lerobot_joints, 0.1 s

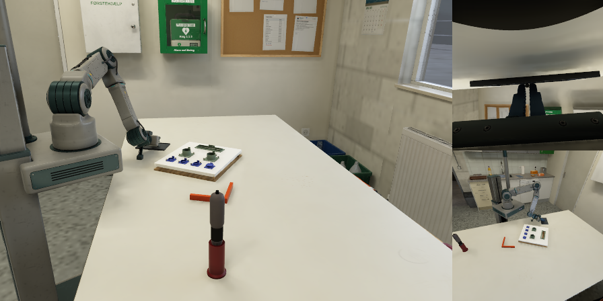R joints -55 72 -29 130 -8 -85 -153, 492 259 22, 67 60 -44, -66 75 0, 6. Torso joints 547. Base. Camera -253 -1186 569, 60 72 -34, 77 -64 2
{"j1.pos": -55.2, "j2.pos": 72.0, "j3.pos": -28.9, "j4.pos": 130.1, "j5.pos": -8.4, "j6.pos": -84.8, "j7.pos": -152.9, "grip.pos": 6, "t1.pos": 547.3, "forward.pos": 0.0, "left.pos": 0.0, "turn_left.pos": 0.0}

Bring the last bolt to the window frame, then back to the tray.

{"j1.pos": -56.9, "j2.pos": 73.2, "j3.pos": -30.2, "j4.pos": 129.8, "j5.pos": -7.5, "j6.pos": -85.0, "j7.pos": -151.1, "grip.pos": 0, "t1.pos": 546.7, "forward.pos": 0.0, "left.pos": 0.0, "turn_left.pos": 0.0}
